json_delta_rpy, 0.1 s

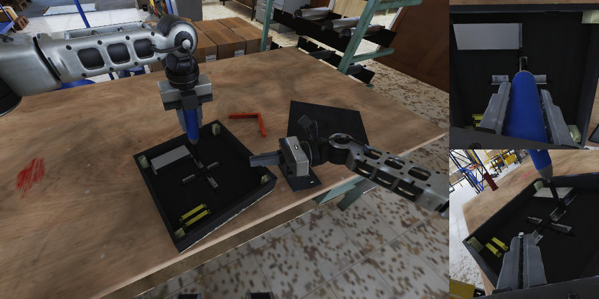R 426 -84 875, 1 97 -22, 97 -7 -24, 2. L 501 81 939, 0 0 -100, 34 -94 0, 31. Base. Head -1 48. Camera 118 -1 1267, 67 -1 -75, -1 -100 0

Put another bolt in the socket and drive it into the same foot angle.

{"right": {"position": {"x": -1.4, "y": 3.9, "z": 1.4}, "rotation": {"roll": 1.9, "pitch": -3.7, "yaw": 0.8}, "grip": 0.00}, "left": {"grip": 0.00}}
